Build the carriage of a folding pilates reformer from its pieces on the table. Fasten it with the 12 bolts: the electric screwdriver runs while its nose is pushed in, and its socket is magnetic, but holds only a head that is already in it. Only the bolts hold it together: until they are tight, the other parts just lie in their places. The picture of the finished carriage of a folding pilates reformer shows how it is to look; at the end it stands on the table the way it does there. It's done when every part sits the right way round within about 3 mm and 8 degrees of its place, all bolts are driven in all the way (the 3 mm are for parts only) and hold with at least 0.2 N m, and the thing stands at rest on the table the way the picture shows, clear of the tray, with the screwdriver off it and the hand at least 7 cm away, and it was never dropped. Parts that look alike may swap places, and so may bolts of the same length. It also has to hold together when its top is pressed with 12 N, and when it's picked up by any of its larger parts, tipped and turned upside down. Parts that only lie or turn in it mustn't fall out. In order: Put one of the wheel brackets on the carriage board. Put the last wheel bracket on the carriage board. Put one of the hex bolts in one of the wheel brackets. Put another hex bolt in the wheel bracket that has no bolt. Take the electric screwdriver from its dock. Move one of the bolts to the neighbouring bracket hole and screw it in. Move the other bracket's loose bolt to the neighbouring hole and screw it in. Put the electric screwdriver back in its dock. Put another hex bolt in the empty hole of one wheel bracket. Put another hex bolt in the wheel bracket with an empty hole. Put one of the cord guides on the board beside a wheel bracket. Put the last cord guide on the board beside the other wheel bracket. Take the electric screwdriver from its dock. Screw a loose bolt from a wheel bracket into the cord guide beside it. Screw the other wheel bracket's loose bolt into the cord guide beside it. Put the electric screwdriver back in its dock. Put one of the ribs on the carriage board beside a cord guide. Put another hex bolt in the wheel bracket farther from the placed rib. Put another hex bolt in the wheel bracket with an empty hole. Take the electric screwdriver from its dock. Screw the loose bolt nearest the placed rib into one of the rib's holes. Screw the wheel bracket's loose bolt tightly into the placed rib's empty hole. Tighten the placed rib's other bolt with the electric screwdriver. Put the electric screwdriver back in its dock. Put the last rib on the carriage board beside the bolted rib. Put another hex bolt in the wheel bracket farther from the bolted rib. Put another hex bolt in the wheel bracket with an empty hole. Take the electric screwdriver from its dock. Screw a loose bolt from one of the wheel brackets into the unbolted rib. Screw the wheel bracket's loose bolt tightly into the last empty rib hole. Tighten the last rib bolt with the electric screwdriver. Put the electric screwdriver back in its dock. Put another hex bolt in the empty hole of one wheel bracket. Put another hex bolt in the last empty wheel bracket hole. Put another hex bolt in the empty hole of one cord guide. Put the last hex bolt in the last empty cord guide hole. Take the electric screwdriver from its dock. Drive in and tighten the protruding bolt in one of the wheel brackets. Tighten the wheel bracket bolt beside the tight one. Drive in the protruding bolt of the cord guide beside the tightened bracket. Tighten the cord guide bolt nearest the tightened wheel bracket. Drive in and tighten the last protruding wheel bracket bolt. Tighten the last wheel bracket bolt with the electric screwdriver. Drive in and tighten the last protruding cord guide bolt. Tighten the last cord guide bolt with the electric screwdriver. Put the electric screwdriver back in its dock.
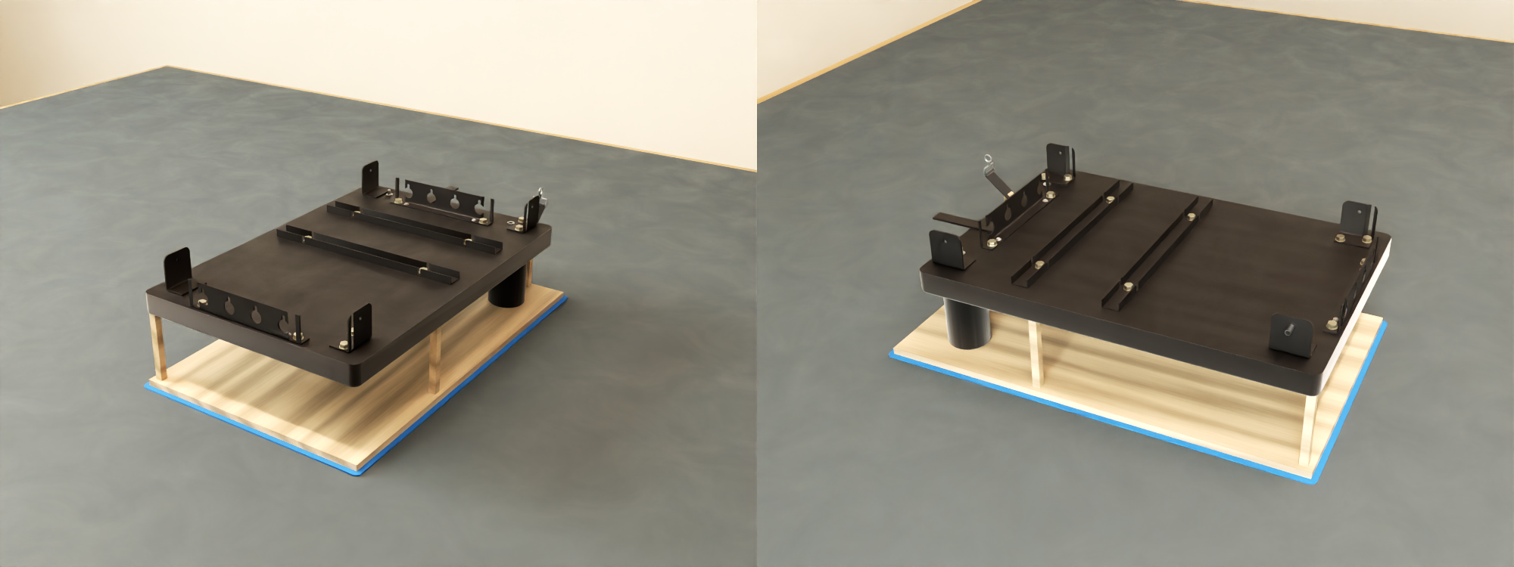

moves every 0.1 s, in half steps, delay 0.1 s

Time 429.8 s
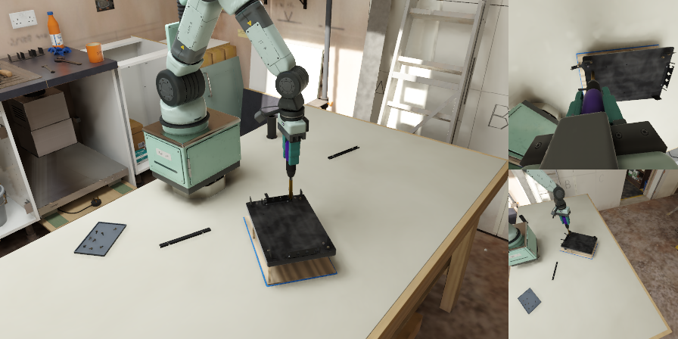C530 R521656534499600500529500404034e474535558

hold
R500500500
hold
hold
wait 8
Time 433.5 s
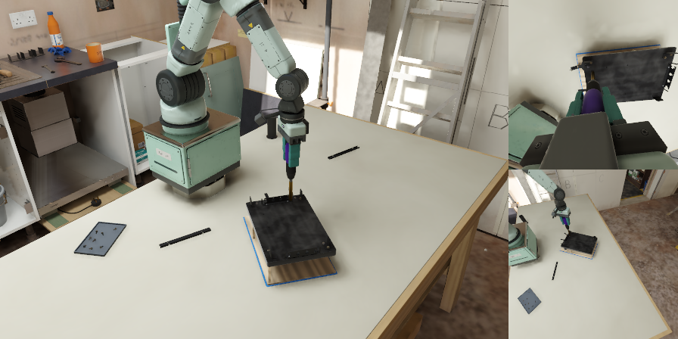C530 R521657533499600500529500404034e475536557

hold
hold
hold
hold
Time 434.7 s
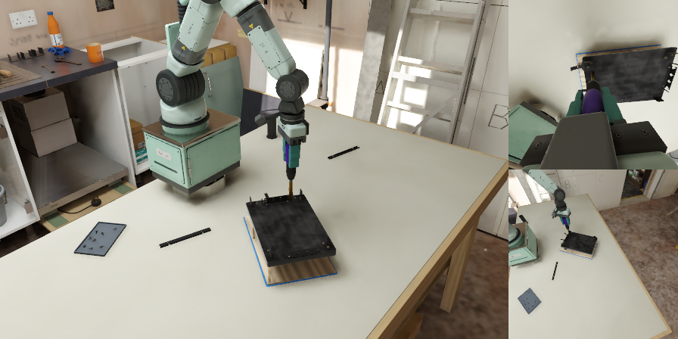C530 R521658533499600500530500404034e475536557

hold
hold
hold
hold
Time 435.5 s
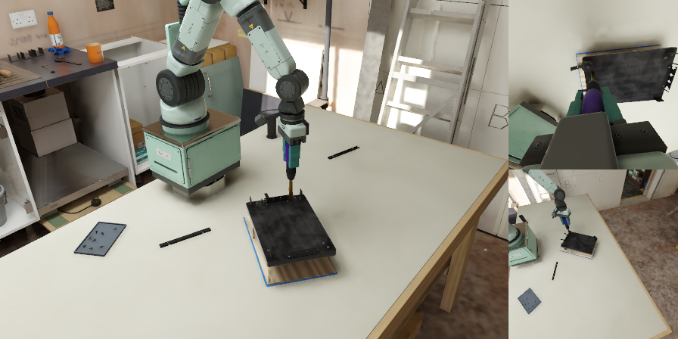C530 R521658533499600500530500404034e475536557

R500500500
hold
hold
Re495502493
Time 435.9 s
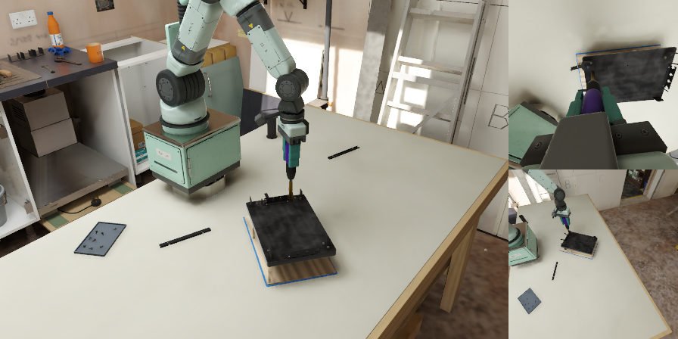C530 R521658533499600500529500404034e475536557

hold
hold
hold
hold
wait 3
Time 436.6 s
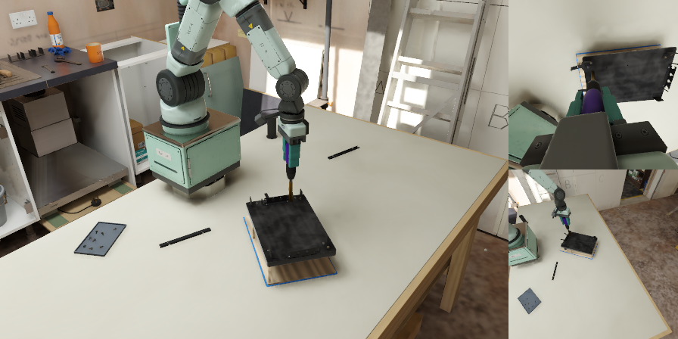C530 R521658533499600500529500404034e474536556

hold
hold
hold
hold
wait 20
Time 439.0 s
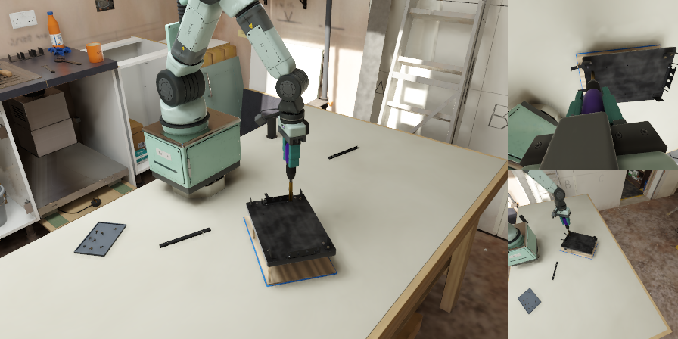C530 R521658533499600500529500404034e474536556

hold
hold
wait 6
R500498500
R500494500
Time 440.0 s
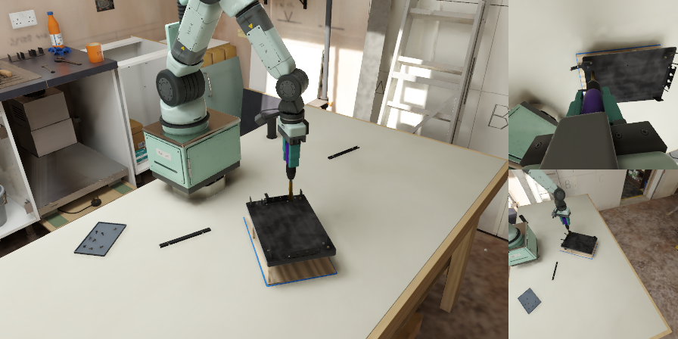C530 R521658533499600500529500404034e474536556

R500490500
R500486500
R501480498
R501468494500502500500
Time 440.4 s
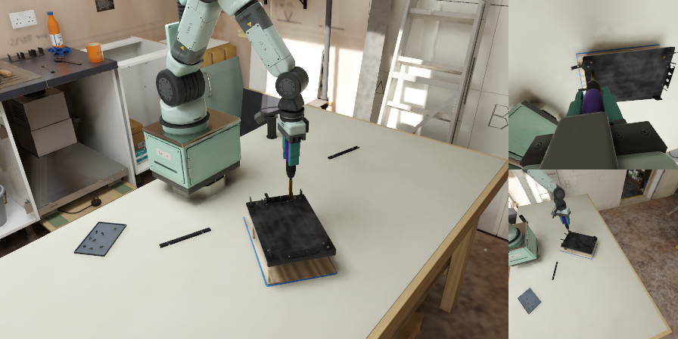C530 R521654533499600500529500404034e473535557

R504456484500508500500
R513452468501518498500
R523456448500530496500
R528470426501546494500
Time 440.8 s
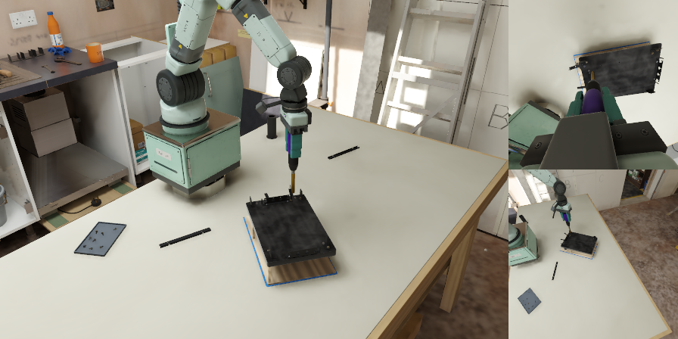C530 R524646527501600500517500401034e470534558

R531482409503558495500
R530488399505568496500
R527488400503572495500
R523488398503572495500
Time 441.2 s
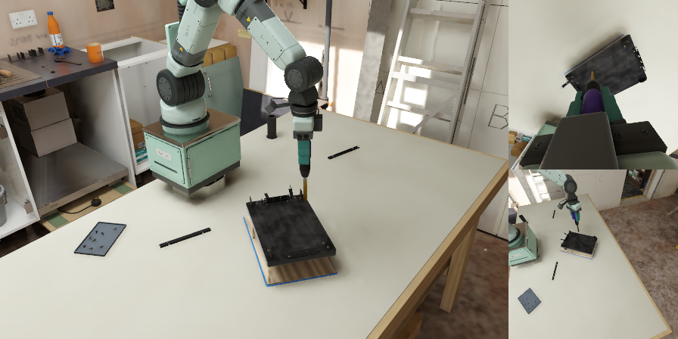C530 R531643505505600502464503407034e475539550

R519488398506570494500
R515492405505560496500
R511500412505552496500
R510514434504540498500
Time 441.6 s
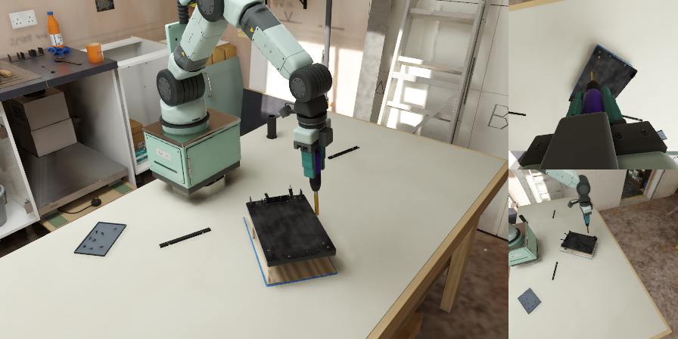C530 R534642488509600503432508427034e480547540

R506526453503528499500
R507530476500516500500
R504528489500510500500
hold
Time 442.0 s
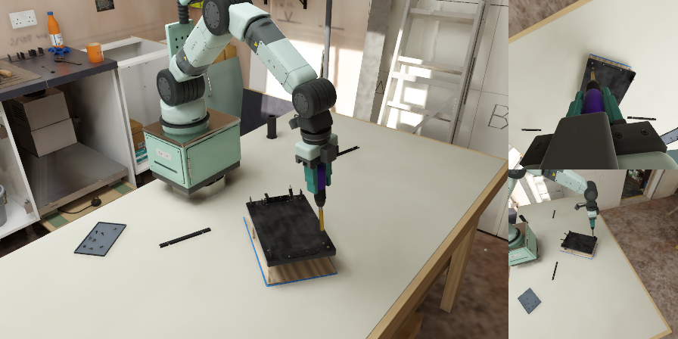C530 R535648481509600503422509438034e483553536

R500504500
hold
hold
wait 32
R499504497503500499500
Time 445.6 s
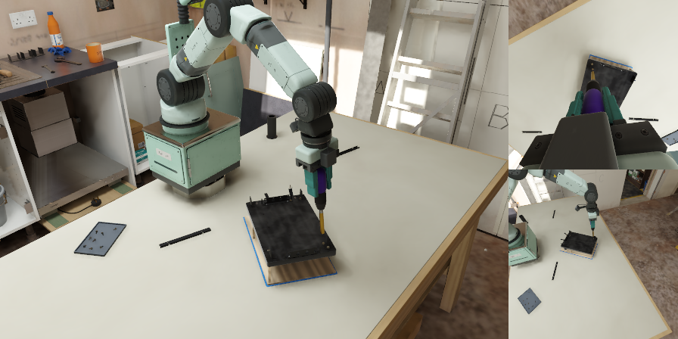C530 R535648481509600503422509438034e483553536

R498514492507500495500
R494524487508500493500
R494530487509498492500
R498528492507498495500
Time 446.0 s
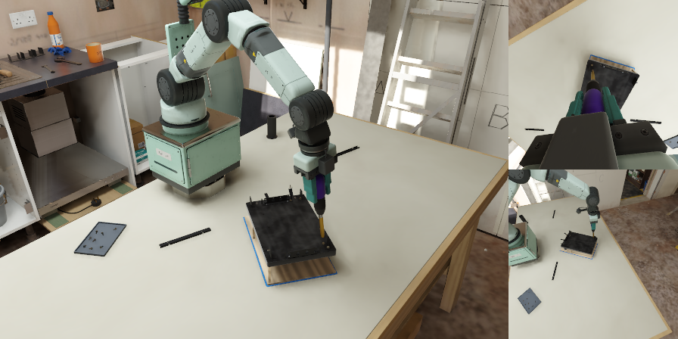C530 R534654479514599509423516438034e482557531

R500520496
R503510499
R502504501
hold
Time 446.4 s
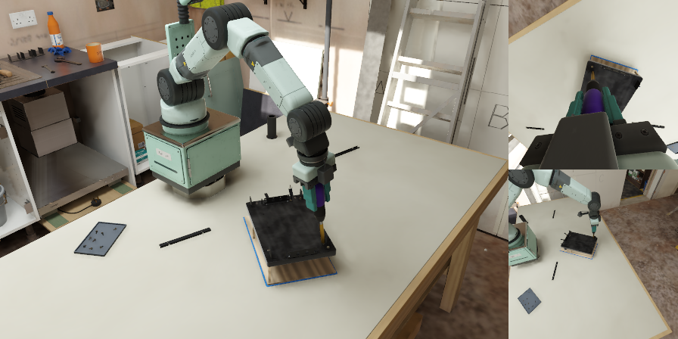C530 R534656478514599510423517438034e482559529

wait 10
R500500500
R500502500
hold
R502500501
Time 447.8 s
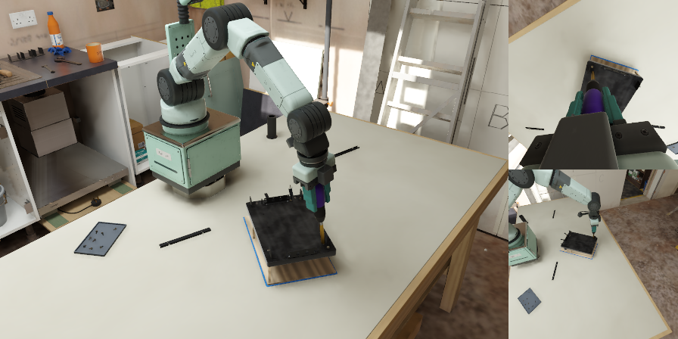C530 R534657478514599510423517438034e482559529

R502500501
hold
hold
hold
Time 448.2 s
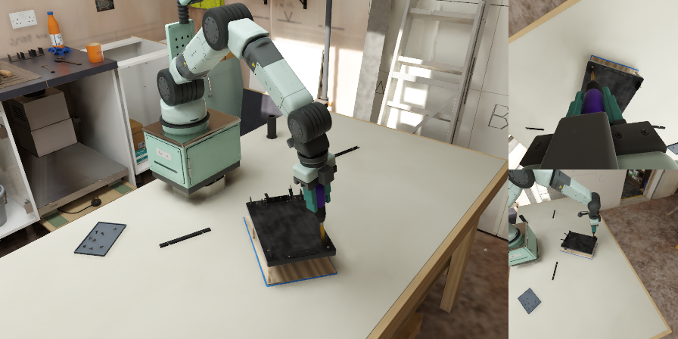C530 R534657479514599510423517438034e482559529

hold
hold
hold
hold
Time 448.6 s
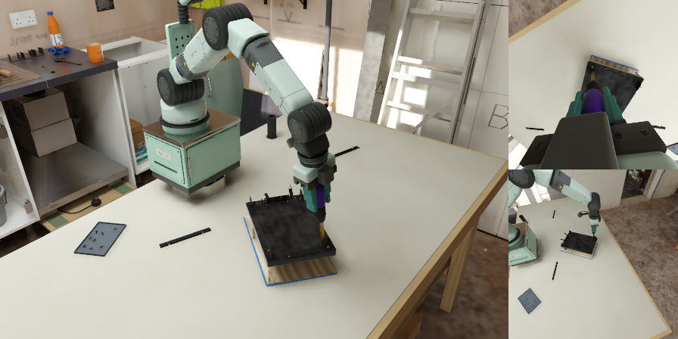C530 R534657479514599510423517438034e482559529

R500500500
hold
hold
hold
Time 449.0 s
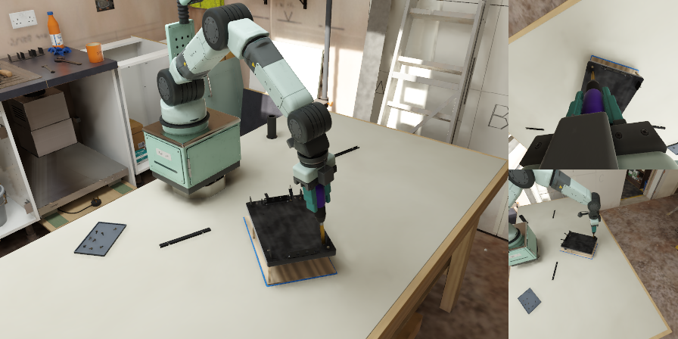C530 R534657479514599510423517438034e482559529

hold
hold
hold
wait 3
R499500502500496500500
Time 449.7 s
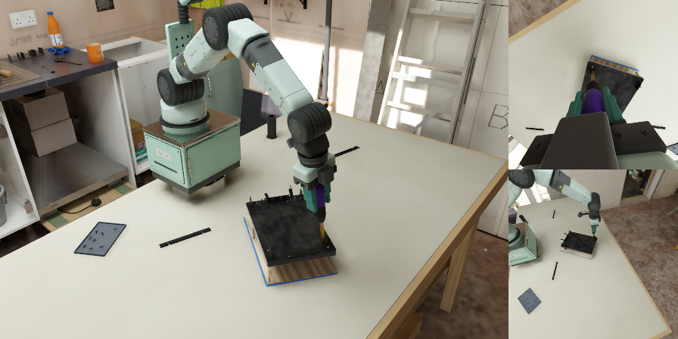C530 R534657479514599510423517438034e482559529

R500500500498482499500
R498500499495468497500
R498498499493462496500
R500498500493462496500
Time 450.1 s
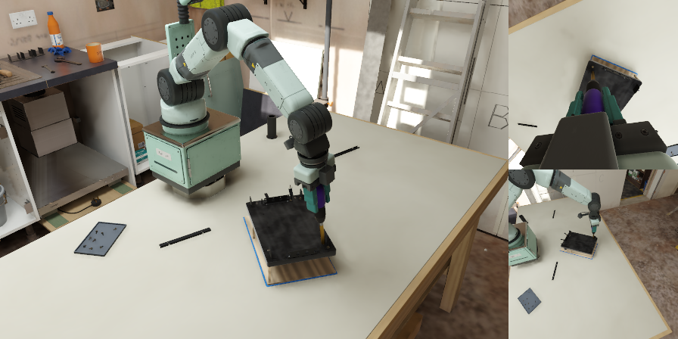C530 R534657479514599509436516425034e481559528

R500498500495460497500
R500498500496460495500
R500498500496460495500
R498498499493460496500
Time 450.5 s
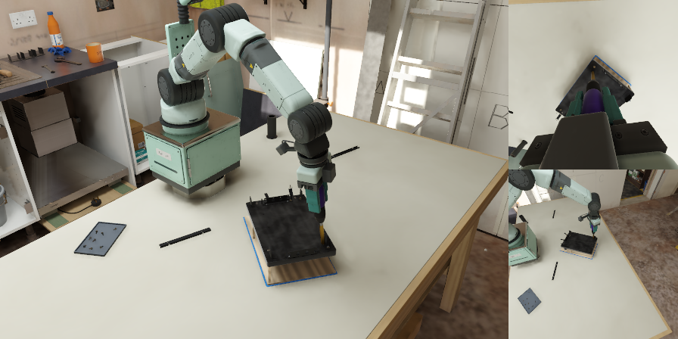C530 R534657479514599510458515411034e479560526

R500498500493460496500
R500498500495460497500
R498500499495460497500
R500500500494462494500
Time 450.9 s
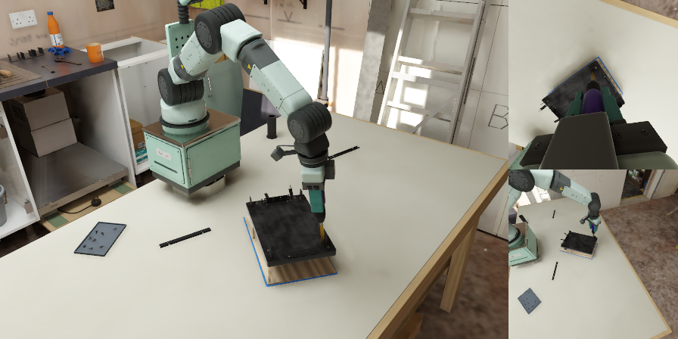C530 R534657479513599509490511401034e477560525

R500500500498478496500
R500500500498492499500
hold
hold
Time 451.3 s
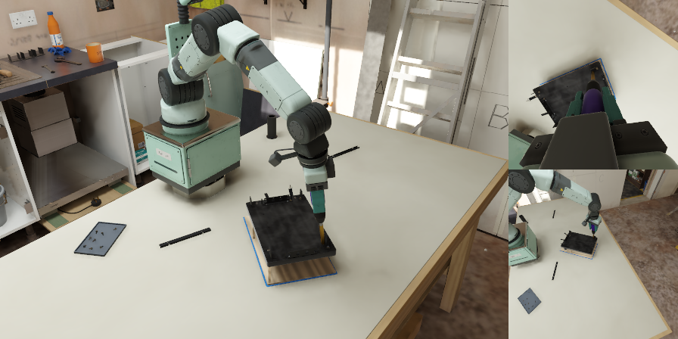C530 R534657479514599509500509400034e476560524

hold
hold
hold
hold
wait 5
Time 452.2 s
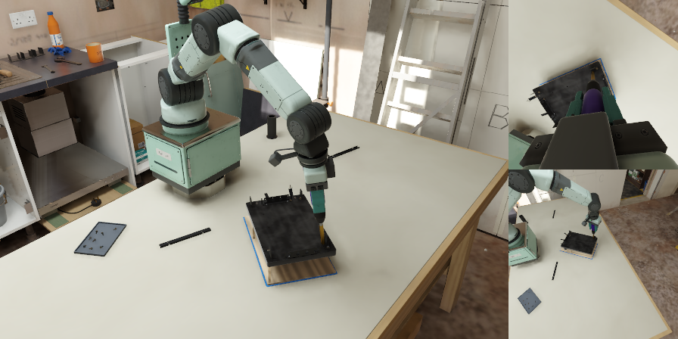C530 R534657479514599509500509400034e476560524

R502496501499500502500
R503484502497500505500
R505472503495500509500
R504466500494500510500
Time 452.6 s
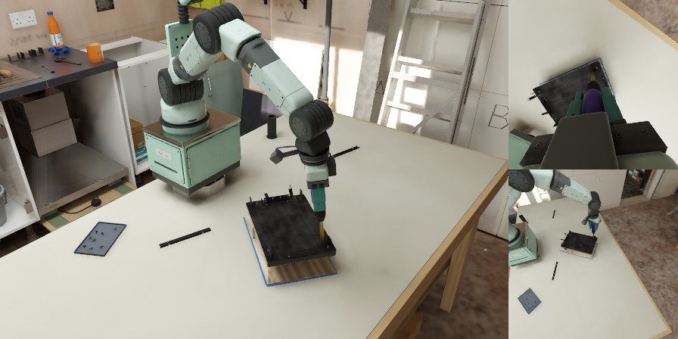C530 R535654479509599507499507400034e478559526

R501468494494500510500
R495472485492500509500
R494480483492500509500
R496484484494500510500
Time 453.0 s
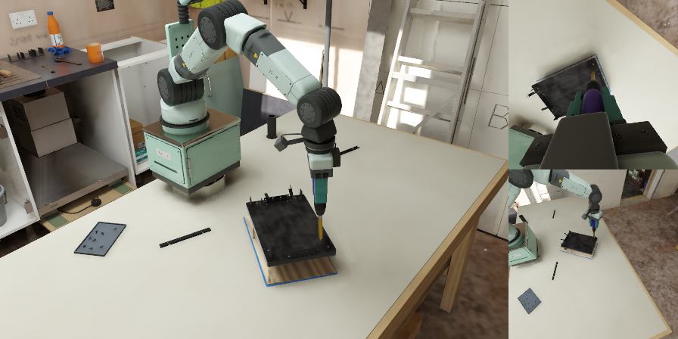C530 R534649476502600501499502400034e480558529

R500490488495500509500
hold
hold
R500498500
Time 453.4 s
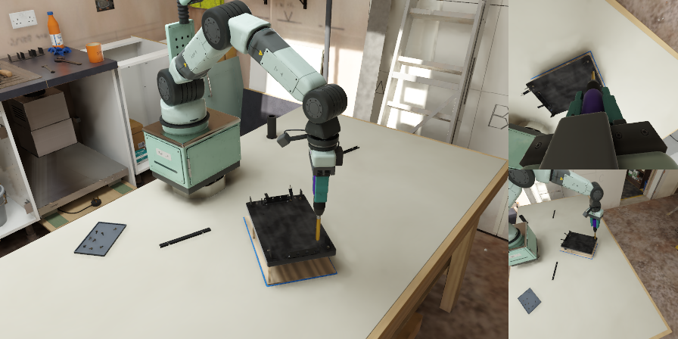C530 R534648475499600500499500400034e482559529

hold
hold
hold
hold
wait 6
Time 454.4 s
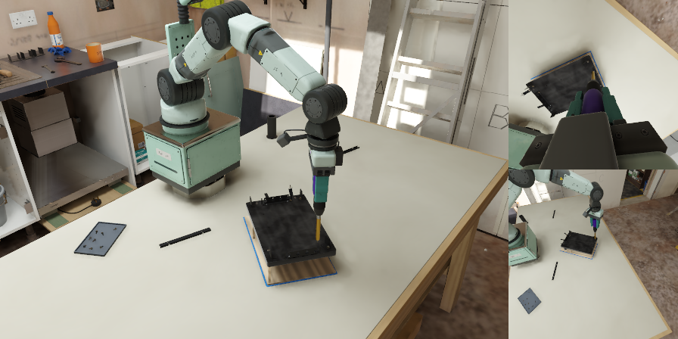C530 R534648475499600500499500400034e482559529

hold
hold
hold
hold
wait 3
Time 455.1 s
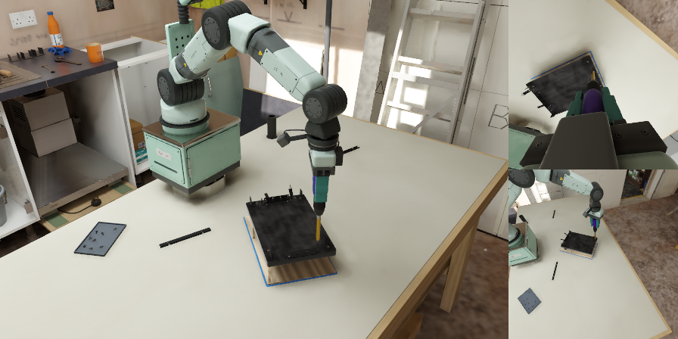C530 R534648475499600500499500400034e482559529

hold
hold
hold
hold
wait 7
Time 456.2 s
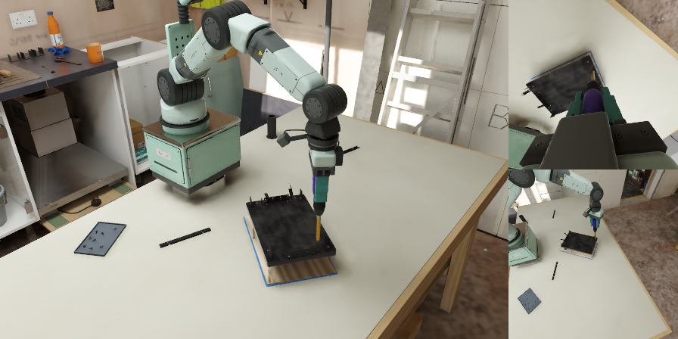C530 R534648475499600500499500400034e482559529

hold
hold
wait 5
R500502500
R500512500
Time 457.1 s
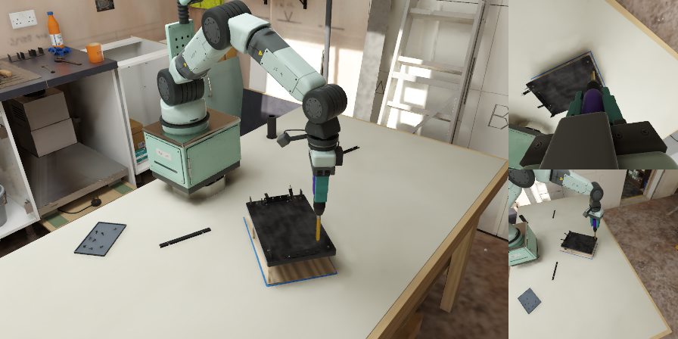C530 R534649475499600500499500400034e482559529

R500520500
R499524502
R500524500
R502520497
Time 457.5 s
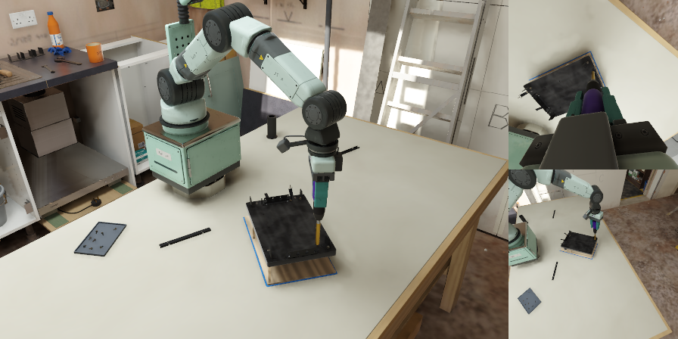C530 R534653475499600500499500400034e483560528

R500512496
R499506497
R500502500
hold
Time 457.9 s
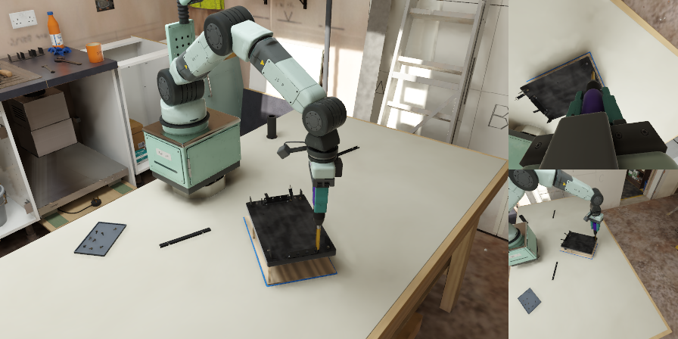C530 R534655475499600500499500400034e483562527

R500502500
hold
R500502500
hold
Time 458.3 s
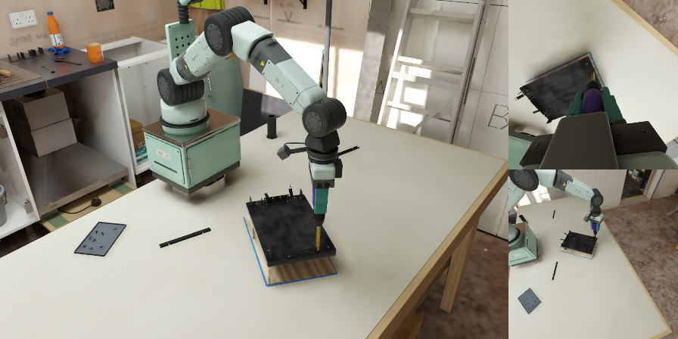C530 R534656475499600500499500400034e484562527

hold
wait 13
R500500500
R500502500
hold
